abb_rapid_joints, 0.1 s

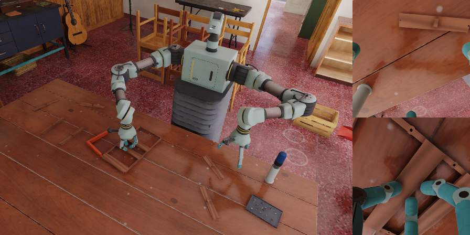R joints 81 34 -96 82 -124 92 22, 564 -212 20, 1 1 -100, -100 1 -1, 23, tips 0 -23 145, 20 12 145, -10 6 145. L joints 104 64 -107 119 -118 101 -68, 414 331 139, 0 0 -100, 0 -100 0, 142, tips 0 82 147, 71 -41 147, -71 -41 147. Torso joints 305. Base. Camera 1278 366 997, -71 -30 -64, -45 89 8
T_ROB_R: MoveAbsJ [81.3,34.3,-96.1,81.6,-123.6,92.3,21.7], vmax, fine, tool0;
T_ROB_R: g_MoveTo 22.9;
T_ROB_R: Set_thumb [0.0,-23.3,144.6];
T_ROB_R: Set_index [20.2,11.7,145.1];
T_ROB_R: Set_middle [-10.0,6.1,145.1];
T_ROB_L: MoveAbsJ [104.2,64.3,-106.7,118.6,-117.7,100.8,-67.8], vmax, fine, tool0;
T_ROB_L: g_MoveTo 142.1;
T_ROB_L: Set_thumb [0.0,82.0,146.6];
T_ROB_L: Set_index [71.1,-41.1,146.5];
T_ROB_L: Set_middle [-71.1,-41.0,146.5];
Set_torso [305.0];
Set_base [0.0,0.0,0.0];

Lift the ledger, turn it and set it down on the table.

T_ROB_R: MoveAbsJ [80.9,34.2,-96.3,80.9,-123.5,92.3,21.5], vmax, fine, tool0;
T_ROB_R: g_MoveTo 37.6;
T_ROB_R: Set_thumb [0.0,-27.3,146.6];
T_ROB_R: Set_index [23.4,13.5,146.9];
T_ROB_R: Set_middle [-23.2,12.8,146.9];
T_ROB_L: MoveAbsJ [104.2,64.2,-106.7,118.5,-117.7,100.8,-67.8], vmax, fine, tool0;
